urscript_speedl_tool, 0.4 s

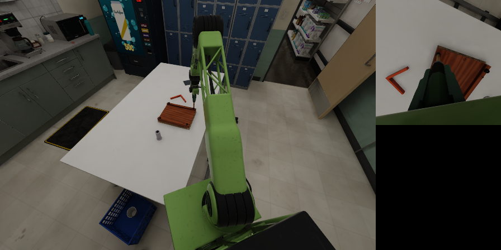R 57 799 982, 0 100 0, 27 0 -96, 27. Base. Head -19 50. Camera 964, 0 77 64, 100 0 0

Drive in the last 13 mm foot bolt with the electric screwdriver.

speedl(in_tool([0.000, 0.002, 0.001, 0.00, 0.00, 0.00]), a=5)
rq_move(255)
set_base([0.000, 0.000, 0.000])
set_head([0.00, 0.00])
